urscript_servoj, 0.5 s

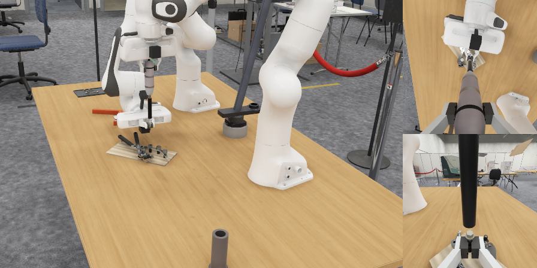R joints 30 30 3 141 122 83 7, 384 51 873, 1 100 -1, 100 -1 -1, 4. L joints 23 -19 19 138 7 60 -43, 384 59 1088, 0 0 -100, -98 -18 0, 33. Camera 856 1509 1522, -39 -83 -41, -91 41 4
servoj([0.5236, 0.5196, 0.0566, 2.4549, 2.1356, 1.4479, 0.1304]) # right
rq_move(243) # right
servoj([0.3970, -0.3289, 0.3328, 2.4169, 0.1223, 1.0401, -0.7442]) # left
rq_move(151) # left

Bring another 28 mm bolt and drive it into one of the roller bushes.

servoj([0.5233, 0.5223, 0.0568, 2.4535, 2.1357, 1.4489, 0.1304]) # right
rq_move(254) # right
servoj([0.3965, -0.3190, 0.3348, 2.4350, 0.1212, 1.0123, -0.7441]) # left
rq_move(255) # left
